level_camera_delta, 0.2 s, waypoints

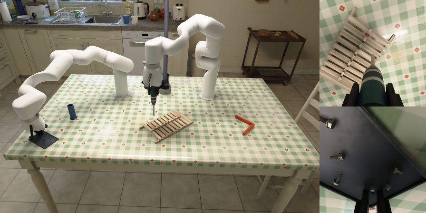R -708 860 985, -8 95 32, -97 0 -24, 10. L -33 628 1067, 1 100 0, -95 1 31, 34. Camera 891, 0 57 82, 100 -1 0

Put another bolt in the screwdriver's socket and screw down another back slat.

R500500500500500500499 L500499500500500500466
